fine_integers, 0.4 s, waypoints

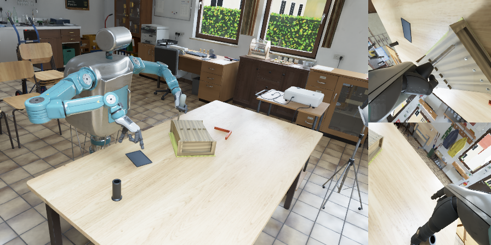R 426 -331 217, 0 0 -100, 100 0 0, 72, tips 15 -12 123, 15 105 124, 7 44 74. L 497 260 203, 90 14 -42, 8 88 47, 0, tips 36 -63 103, 19 -35 72, 6 -35 70. Base. Camera 1003 -1303 841, -30 87 -40, 93 36 10
42633,-33120,21697,-22200,-22190,-12,7151,1496,-1194,12309,1515,10538,12380,661,4375,7379,49719,26027,20261,3904,19924,4458,0,3598,-6300,10284,1947,-3485,7156,558,-3523,6998,0,0,0

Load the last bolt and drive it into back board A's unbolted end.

42633,-33128,21705,-22206,-22194,-24,7150,1492,-1205,12315,1490,10544,12411,661,4325,7322,48434,27697,21311,2588,18911,3124,0,3386,-6615,10100,2090,-4383,5657,613,-4307,5497,-2,-6,2
